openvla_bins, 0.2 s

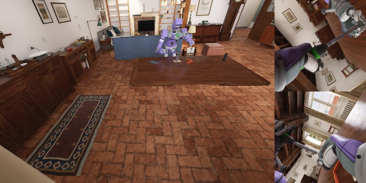R 666 -745 1979, 93 -19 -31, -15 56 -81, 0, tips 18 41 106, 19 53 107, 7 44 63, -10 43 57. L 622 -845 1841, -44 63 -64, 88 16 -44, 0, tips 14 -39 123, 18 -47 124, 7 -40 76, -10 -39 73. Base. Camera 1571, -5 -80 -59

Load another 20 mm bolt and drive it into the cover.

128 132 131 128 128 128 0 128 128 128 128 128 128 128 128 128 128 128 128 128 128 128 128 128 128 0 128 128 128 128 128 128 128 128 128 128 128 128 128 128 128
